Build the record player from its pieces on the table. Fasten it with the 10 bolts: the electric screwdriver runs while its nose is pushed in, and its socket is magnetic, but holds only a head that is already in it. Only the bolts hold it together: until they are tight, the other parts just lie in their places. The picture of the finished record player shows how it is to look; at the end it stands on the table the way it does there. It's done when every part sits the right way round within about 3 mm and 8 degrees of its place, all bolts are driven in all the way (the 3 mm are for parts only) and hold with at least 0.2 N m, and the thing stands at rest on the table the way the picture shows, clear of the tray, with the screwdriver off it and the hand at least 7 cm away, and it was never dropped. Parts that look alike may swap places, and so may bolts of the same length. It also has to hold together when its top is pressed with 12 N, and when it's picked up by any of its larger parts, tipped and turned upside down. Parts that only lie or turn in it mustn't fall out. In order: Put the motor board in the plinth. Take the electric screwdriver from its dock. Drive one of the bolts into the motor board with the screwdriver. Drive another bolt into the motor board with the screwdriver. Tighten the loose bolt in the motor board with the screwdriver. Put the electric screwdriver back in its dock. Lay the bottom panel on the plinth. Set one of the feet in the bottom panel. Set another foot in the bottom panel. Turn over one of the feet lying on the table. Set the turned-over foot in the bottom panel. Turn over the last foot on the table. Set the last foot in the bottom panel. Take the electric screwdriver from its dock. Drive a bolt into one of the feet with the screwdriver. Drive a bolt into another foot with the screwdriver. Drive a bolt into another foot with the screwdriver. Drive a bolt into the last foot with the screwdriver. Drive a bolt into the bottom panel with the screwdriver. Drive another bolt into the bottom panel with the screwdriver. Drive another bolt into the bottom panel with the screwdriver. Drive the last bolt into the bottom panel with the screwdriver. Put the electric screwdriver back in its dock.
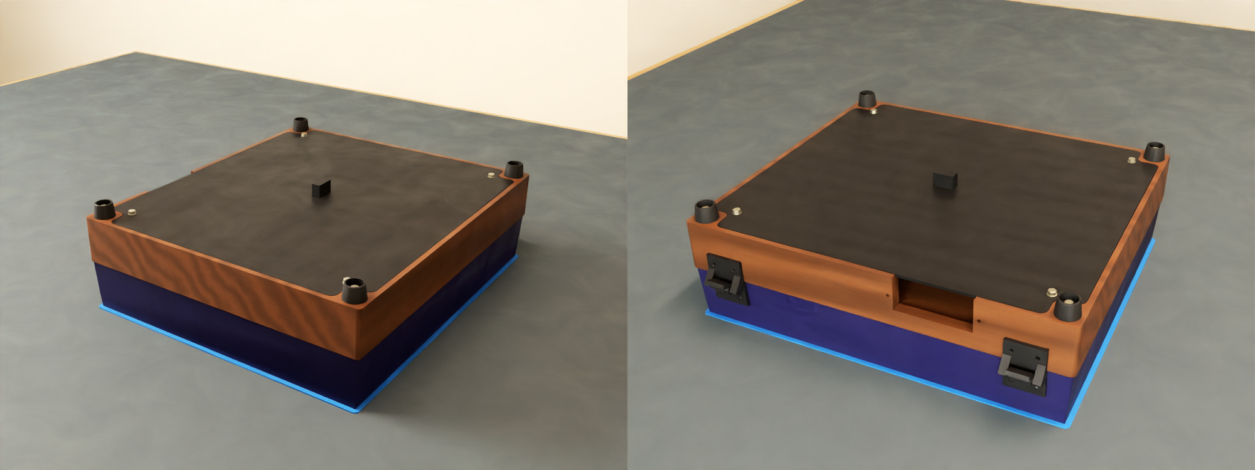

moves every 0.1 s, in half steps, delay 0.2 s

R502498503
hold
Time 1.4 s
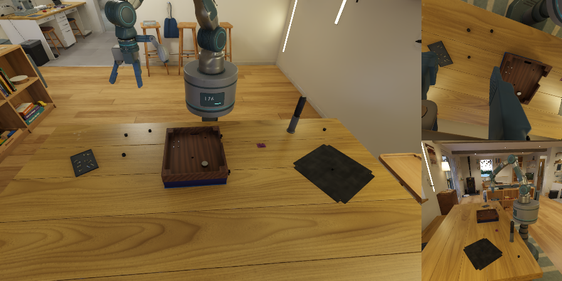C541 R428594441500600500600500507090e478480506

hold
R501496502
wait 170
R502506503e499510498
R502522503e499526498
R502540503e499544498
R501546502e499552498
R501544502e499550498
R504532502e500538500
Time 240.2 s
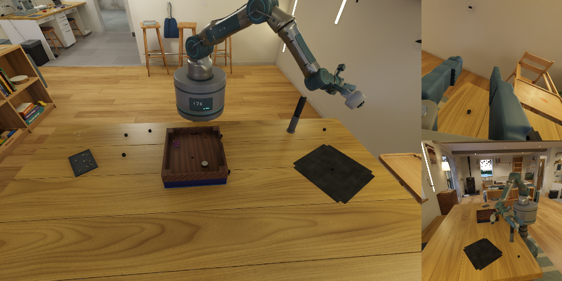C541 R683603465591529531531502405056e563529493

B503566500
B503561501
B503556501
B503549500
B502541500
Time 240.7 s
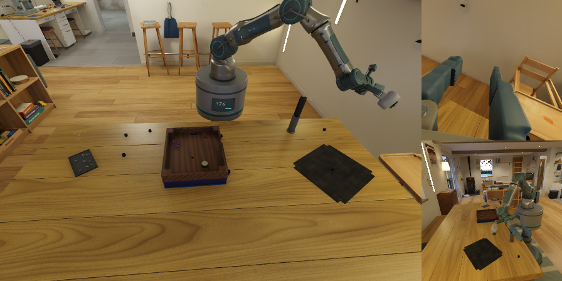C541 R716603466591529531532502405056e596528494

B502532500
B501524500
B501515500
hold
hold
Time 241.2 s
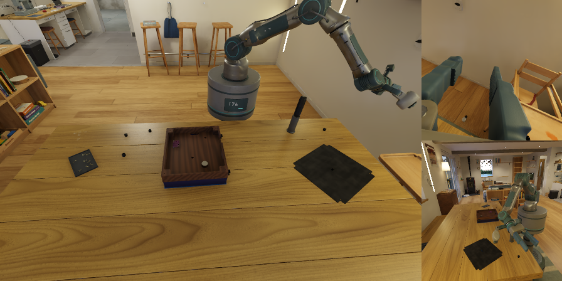C541 R731603466591529531532502405056e612528494

hold
hold
hold
hold
hold
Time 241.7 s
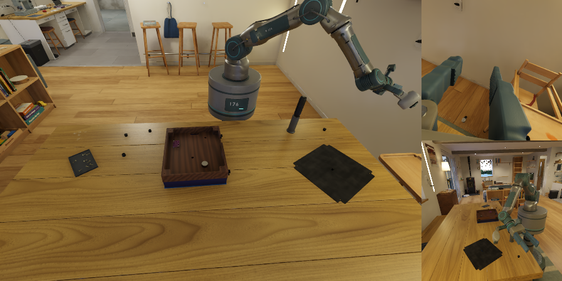C541 R732603466591529531532502405056e612528494

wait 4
R497496502500500500480
R492500499497498500500
R485506494491496502500
R474516482483492501500
R464522472476486501500
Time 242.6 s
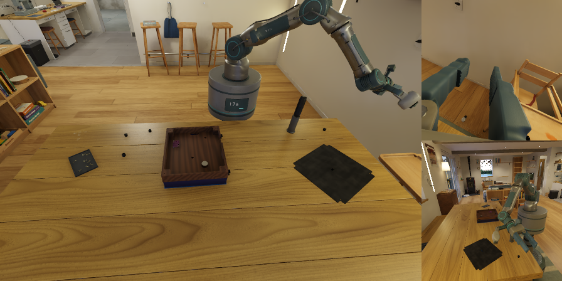C541 R730604465590530531533500406036e612529493

R455528464471482502500
R452532461467480503500
R448534459465480504500
R446534459465480504500
R447532460468480504500
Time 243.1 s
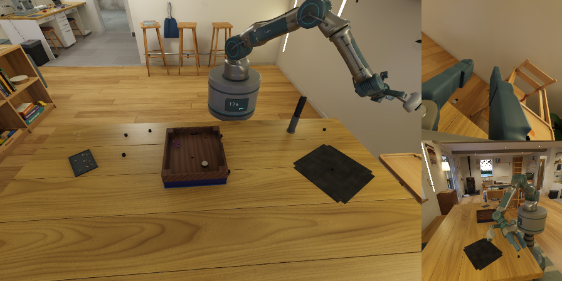C541 R720612456584540536547477415036e608531487

R448536462468478504500
R448536459466478506500
R448534455466478506500
R447532457468478504500
R446536459469476506500
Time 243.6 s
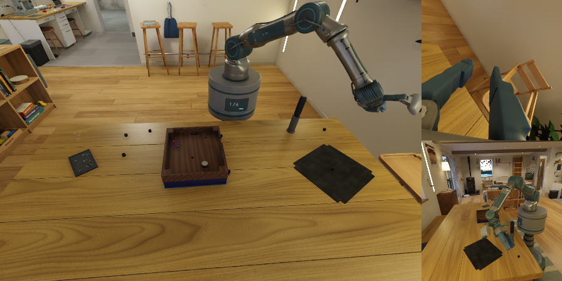C541 R708621446576553537561459433036e605534481

R447536460469476506500
R447534457468476507500
R447534457469476506500
R444536457470476507500
R446536456472474509500
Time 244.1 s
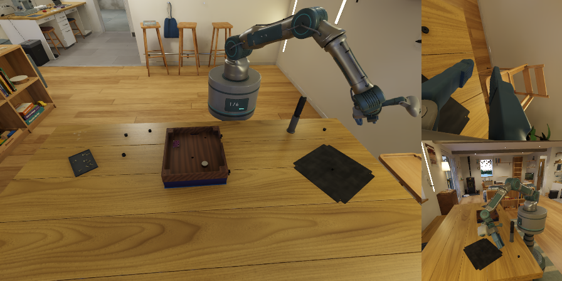C541 R693631433564568535576446464036e601539475

R447534457470474510500
R447536457472474509500
R446536459472472509500
R442536457473472511500
R440536455474472512500
